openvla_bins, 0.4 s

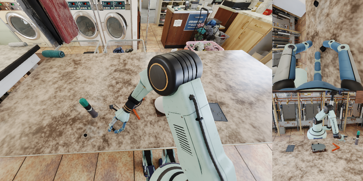R -150 246 580, -58 81 9, 41 20 89, 34, tips 0 -25 147, 22 13 146, -22 12 147. Base. Camera 639, 0 -62 -78

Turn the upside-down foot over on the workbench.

129 132 133 128 128 128 61 128 128 128 128 128 128 128 128 128 128 128 128
